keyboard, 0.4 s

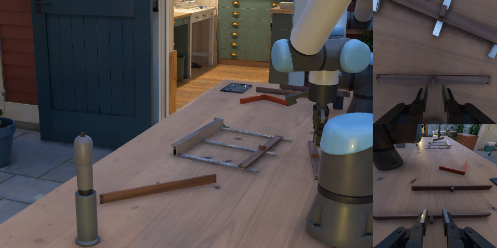R 541 446 2152, -37 57 -73, -89 0 45, 28. L 363 447 1350, -1 100 0, 15 0 99, 28. Camera 513, 0 29 96, 100 -1 0

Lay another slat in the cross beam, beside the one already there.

R> f4
